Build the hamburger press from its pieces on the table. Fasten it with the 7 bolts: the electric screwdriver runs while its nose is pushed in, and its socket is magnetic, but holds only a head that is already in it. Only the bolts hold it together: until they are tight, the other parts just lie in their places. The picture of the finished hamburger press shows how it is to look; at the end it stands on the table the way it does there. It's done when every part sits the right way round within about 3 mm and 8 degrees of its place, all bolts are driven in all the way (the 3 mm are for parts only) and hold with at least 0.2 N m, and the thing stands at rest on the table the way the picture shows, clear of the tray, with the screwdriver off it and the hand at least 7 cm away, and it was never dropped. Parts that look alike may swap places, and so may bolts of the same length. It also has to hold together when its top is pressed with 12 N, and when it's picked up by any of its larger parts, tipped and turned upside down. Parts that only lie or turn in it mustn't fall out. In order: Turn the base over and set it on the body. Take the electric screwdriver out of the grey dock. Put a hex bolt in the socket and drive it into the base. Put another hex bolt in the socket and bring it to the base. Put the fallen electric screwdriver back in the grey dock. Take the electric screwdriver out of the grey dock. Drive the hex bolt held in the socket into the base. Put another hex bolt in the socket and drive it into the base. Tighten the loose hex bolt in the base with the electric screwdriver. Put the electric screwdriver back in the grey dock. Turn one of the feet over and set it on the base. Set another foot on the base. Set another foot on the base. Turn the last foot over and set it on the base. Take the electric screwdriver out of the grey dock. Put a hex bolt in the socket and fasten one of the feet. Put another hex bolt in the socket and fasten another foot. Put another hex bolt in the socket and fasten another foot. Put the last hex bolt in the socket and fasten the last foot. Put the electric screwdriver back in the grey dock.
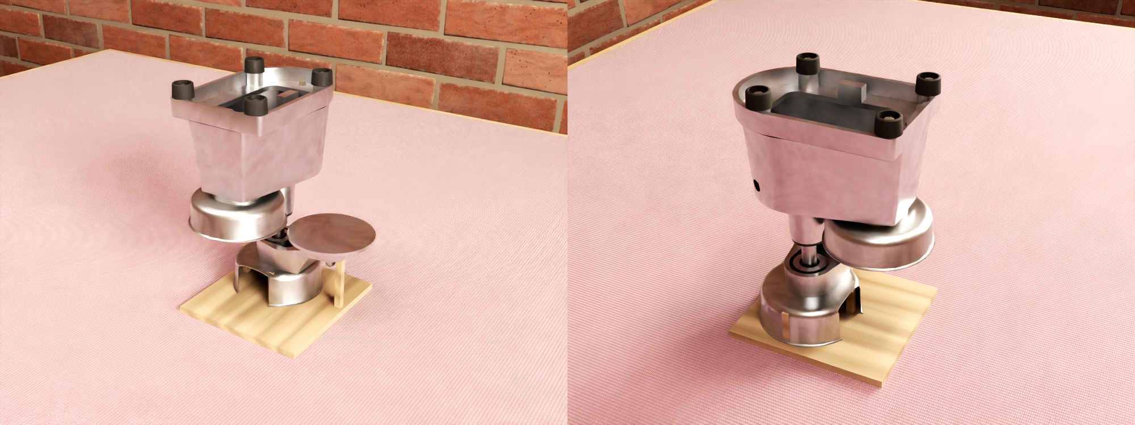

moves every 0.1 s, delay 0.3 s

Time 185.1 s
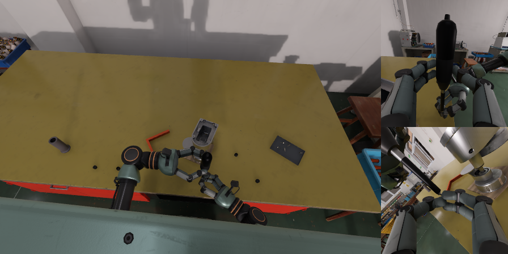C558 R509673299426505568555562556000t500495628i512504630m488504630e547624196 L509637299600501491491501400026t500522645i512478646m488479646e445630226

R498499498
R499500499498500502500
R500502499
R500504499
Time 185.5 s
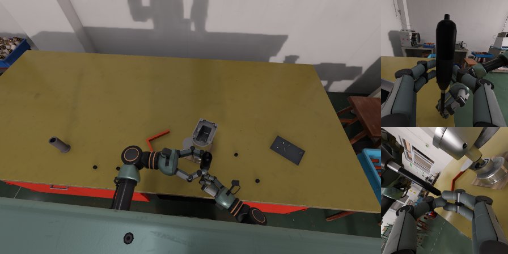C558 R509672299427504568543580542000t500495629i512504630m488504630e547623196 L509637299600501491491501400026t500522645i512478646m488478646e445630226

Ri500498499
R500500500
hold
hold
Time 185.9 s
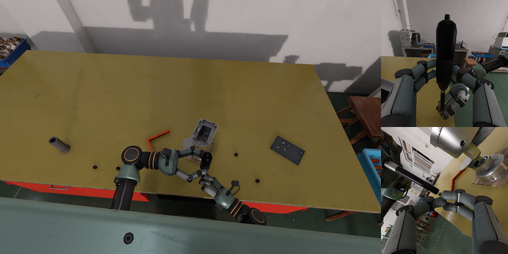C558 R509674299427504568543580542000t500495629i512504630m488504630e547624196 L509637299600501491491501400026t500522645i512478646m488478646e445630226

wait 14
R500499500502497498500
R501498501512482492500
R503498503520469486500
R505497504517474489500
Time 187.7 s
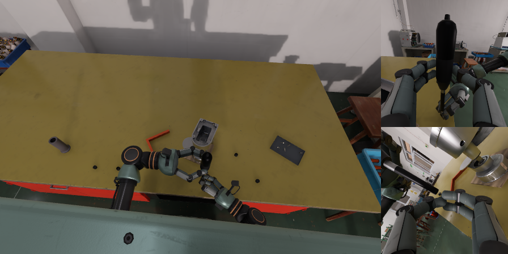C558 R509673299426505567544579543000t500495629i512504630m488504630e548624196 L509637299600501491491501400026t500522645i512478646m488478646e445630226

R503497502504489497500
R499497498488498505500
R498497496478501510500
R498497496483501509500
